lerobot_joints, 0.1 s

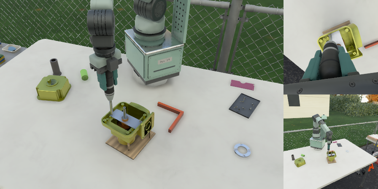R joints -21 33 35 100 -23 54 -42, 333 323 283, 0 0 -100, -95 -31 0, 35. Camera 514 995 810, -32 -69 -65, -91 42 0
{"j1.pos": -21.2, "j2.pos": 33.4, "j3.pos": 35.1, "j4.pos": 100.0, "j5.pos": -23.0, "j6.pos": 54.0, "j7.pos": -42.2, "grip.pos": 38}

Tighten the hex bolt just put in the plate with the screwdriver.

{"j1.pos": -21.1, "j2.pos": 33.4, "j3.pos": 35.0, "j4.pos": 99.8, "j5.pos": -23.1, "j6.pos": 54.1, "j7.pos": -42.3, "grip.pos": 0}
